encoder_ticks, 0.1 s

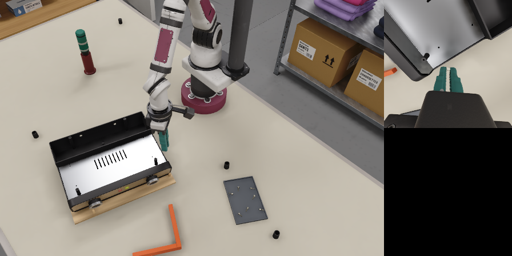R joints -24 23 122 -6 40 63, 296 141 95, -2 4 -100, -81 -59 -1, 6. Camera 692 695 970, -44 -48 -76, -75 66 1
1780,2315,3442,1984,2503,2769,6

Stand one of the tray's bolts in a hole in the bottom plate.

1789,2305,3446,1895,2507,2990,0
